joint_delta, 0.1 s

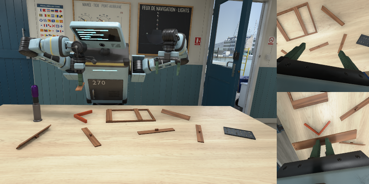R joints 149 36 -95 118 114 -90 -14, 409 -124 988, 0 -1 -100, 100 10 0, 17. L joints 159 64 -97 101 111 -112 15, 455 379 1071, 0 0 -100, 42 91 1, 110. Torso joints 324. Base. Camera 1458 104 1194, -97 11 -23, 10 99 4

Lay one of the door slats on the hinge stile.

R453475472533439555554483 L498501499501499502500500 T501
